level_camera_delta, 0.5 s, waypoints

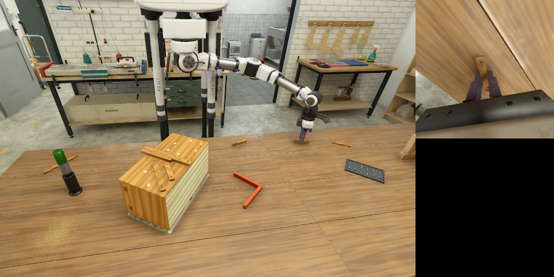R 512 593 941, 0 100 -1, -29 -1 -96, 15. Base. Camera 1380, 1 54 84, 100 -2 0

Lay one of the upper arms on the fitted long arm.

R501470500500500500495
